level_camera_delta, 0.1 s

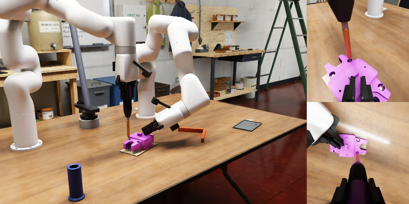R -105 230 1100, -1 100 0, -51 -1 -86, 32. L -27 395 1133, -87 46 -15, -16 1 99, 8. Camera 472, 0 24 97, 100 2 0

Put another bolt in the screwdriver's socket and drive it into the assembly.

R500502500500500500468 L499508503502500499501
